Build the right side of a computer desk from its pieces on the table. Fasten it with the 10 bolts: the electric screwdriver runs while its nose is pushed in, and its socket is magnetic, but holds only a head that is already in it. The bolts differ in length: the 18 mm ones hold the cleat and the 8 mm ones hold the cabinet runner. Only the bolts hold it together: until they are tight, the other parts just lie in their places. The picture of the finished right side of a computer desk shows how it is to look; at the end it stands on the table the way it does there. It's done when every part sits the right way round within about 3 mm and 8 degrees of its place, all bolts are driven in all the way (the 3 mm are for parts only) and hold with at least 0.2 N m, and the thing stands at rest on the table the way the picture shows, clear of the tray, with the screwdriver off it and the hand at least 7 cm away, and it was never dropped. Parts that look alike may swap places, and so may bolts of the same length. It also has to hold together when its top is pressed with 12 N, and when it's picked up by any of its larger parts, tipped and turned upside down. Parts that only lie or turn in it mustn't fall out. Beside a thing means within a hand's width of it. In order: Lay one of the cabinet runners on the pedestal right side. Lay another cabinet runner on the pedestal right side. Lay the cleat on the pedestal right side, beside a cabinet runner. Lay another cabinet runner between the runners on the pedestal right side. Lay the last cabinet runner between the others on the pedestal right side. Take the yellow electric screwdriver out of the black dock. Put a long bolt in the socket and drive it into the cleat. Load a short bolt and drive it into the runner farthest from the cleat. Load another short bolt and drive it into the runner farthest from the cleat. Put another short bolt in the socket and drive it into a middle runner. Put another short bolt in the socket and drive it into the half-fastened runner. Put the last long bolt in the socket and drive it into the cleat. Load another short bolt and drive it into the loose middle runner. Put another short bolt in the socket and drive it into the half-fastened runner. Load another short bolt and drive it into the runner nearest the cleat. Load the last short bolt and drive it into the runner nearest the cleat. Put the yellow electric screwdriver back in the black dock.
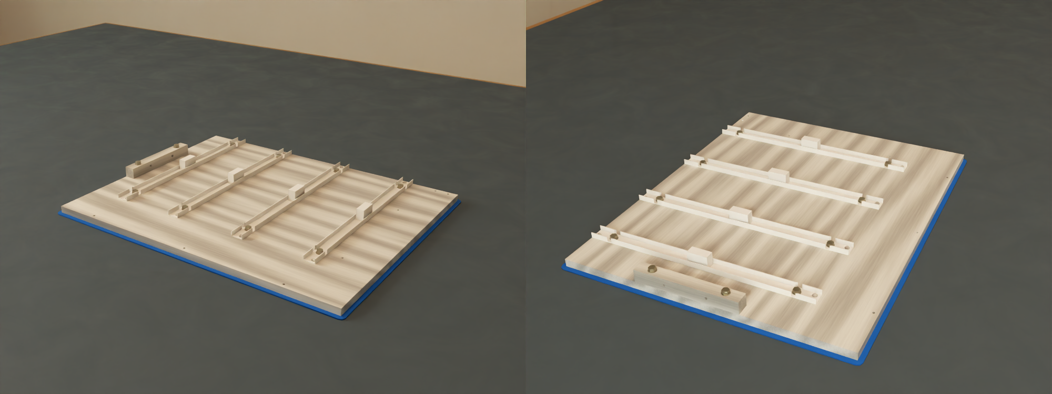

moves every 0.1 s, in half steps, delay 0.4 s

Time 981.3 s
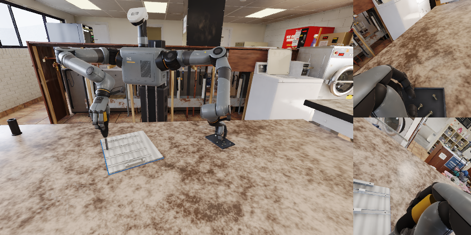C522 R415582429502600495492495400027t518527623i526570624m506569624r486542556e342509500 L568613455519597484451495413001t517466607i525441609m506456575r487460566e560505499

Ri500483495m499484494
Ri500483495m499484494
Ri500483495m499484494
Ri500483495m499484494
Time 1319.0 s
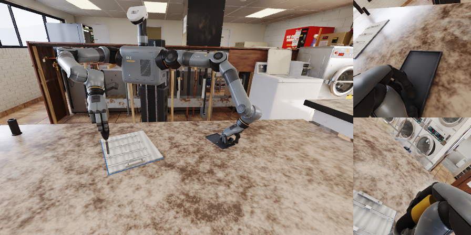C522 R423575413504600497533496406027t517527623i526570624m506570624r486542556e349509495 L577617450516599505598485485005t517469607i525439608m506456575r487460567e560511499

Ri500483495m499484494 Lt500497500i500504500
Ri500483495m499484494 Lt500497500i500504500
Ri500483495m499484494 Lt500501500i500499500
Ri500483495m499484494 Lt500499499i500501499m500500498r500500498
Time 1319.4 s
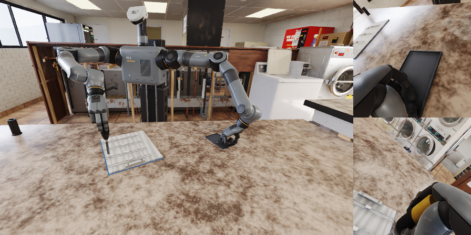C522 R423575413504600497533496406027t517527623i526571624m506570624r486542556e349509495 L577618450516599505598485485000t517464607i525444608m506456575r487460567e560511499

Ri500483495m499484494 Lm500500497r500500497
Ri500483495m499484494 Li500502499m500500497r500500497
Ri500483495m499484494 Lm500500497r500500497
Ri500483495m499484494 Lm500500497r500499498
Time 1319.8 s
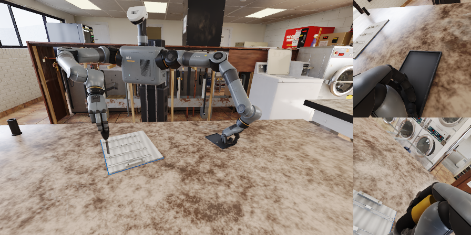C522 R423575413504600497533496406027t517527623i526571624m506570624r486542556e349509495 L577618450516599505598485485000t517463608i525445608m506456575r487460566e560511499

Ri500483495m499484494
Ri500483495m499484494
Ri500483495m499484494 Lr500500499
Ri500483495m499484494
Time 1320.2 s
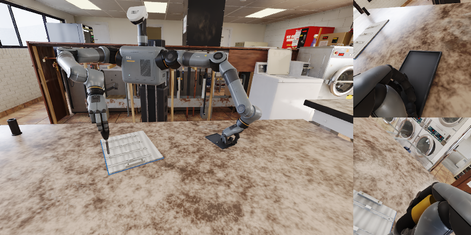C522 R423575413504600497533496406027t517527623i526571624m506570624r486542556e349509495 L577618450516599505598485485000t517463607i525446608m506456571r487460563e560511499

Ri500483495m499484494
Ri500483495m499484494
Ri500483495m499484494
Ri500483495m499484494
Ri500483495m499484494
Ri500483495m499484494
Ri500483495m499484494
Ri500483495m499484494
Ri500483495m499484494
Ri500483495m499484494
Ri500483495m499484494
Ri500483495m499484494
Ri500483495m499484494
Ri500483495m499484494 L499498502
Ri500483495m499484494 L497490505
Ri500483495m499484493 L491484509
Ri500483495m499484493 L479486516
Ri500483495m499484494 L472496522499498502500
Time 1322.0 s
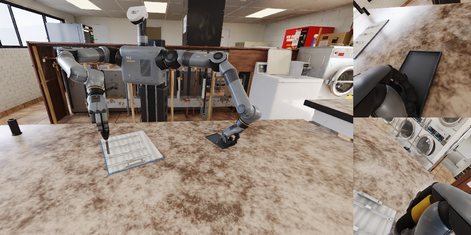C522 R423575413504600497533496406027t517527623i526571624m506570624r486542556e349509495 L577617450516599505598485485000t517463607i525446608m506456569r487459561e561511499

Ri500483495m499484494 L481506515
Ri500483495m499484494 L493512505
Ri500483495m499484494
Ri500483495m499484494
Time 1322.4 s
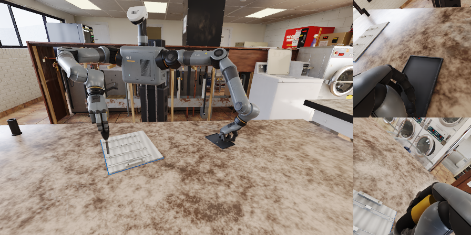C522 R423575413504600497533496406027t517527623i526570624m506570624r486542556e349509495 L574615453516599505598485485000t517463607i525446608m506456569r487459561e561507501

Ri500483495m499484494
Ri500483495m499484494
Ri500483495m499484494 L499500502
Ri500483495m499484494
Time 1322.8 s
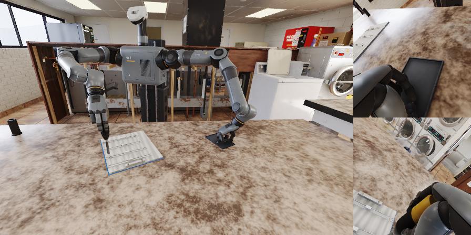C522 R423575413503600497533496406027t517527623i526571624m506570624r486542556e349509495 L573617454515599505598485486000t517463607i525446608m506456569r487459561e562507502

Ri500483495m499484494 L502502501
Ri500483495m499484494 L501502503
Ri500483495m499484494 L499502502
Ri500483495m499484494 L499502502
Ri500483495m499484494
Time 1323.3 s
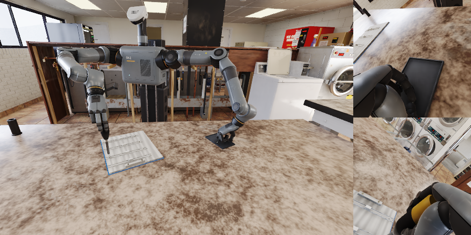C522 R423575413504600497533496406027t517527623i526571624m506570624r486542556e349509495 L572617454515599505598485486000t517463607i525446608m506456569r487459561e562507502

Ri500483495m499484494 L502502501
Ri500483495m499484494 L500504500t501498499i500501500
Ri500483495m499484494 L500500500
Ri500483495m499484494
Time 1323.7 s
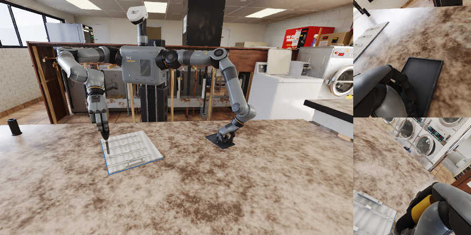C522 R423575413504600497533496406027t517527623i526571624m506570624r486542556e349509495 L572618454515599505598485486000t517463607i525446608m506456569r487459561e562507502

Ri500483495m499484494
Ri500483495m499484494
Ri500483495m499484494
Ri500483495m499484494
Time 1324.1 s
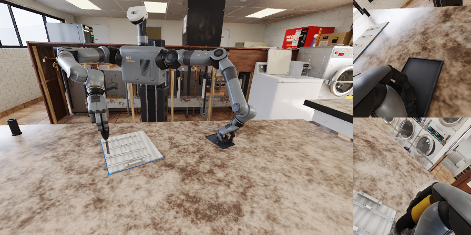C522 R422575413504600497533496406027t517527623i526571624m506570624r486542556e349509495 L572618454515599505598486486000t517463607i525446608m506456569r487459561e562507502

Ri500483495m499484494
Ri500483495m499484494 L501500503t500499500
Ri500483495m499484494 Lt500501500i500499500
Ri500483495m499484494
Ri500483495m499484494 L500500500t500502500i500498500
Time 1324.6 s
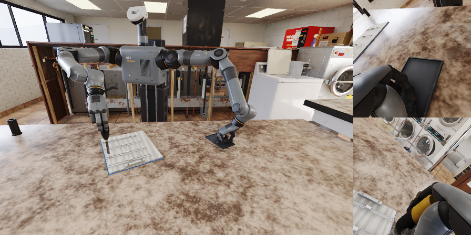C522 R423575413504600497533496406027t517527623i526571624m506570624r486542556e349509495 L572618454515599505598486486000t517463607i525446608m506456569r487459561e562507502

Ri500483495m499484494 Lt500503500i500497500
Ri500483495m499484494 Lt500505500i500495500
Ri500483495m499484494 Lt500503500i500494501
Ri500483495m499484494
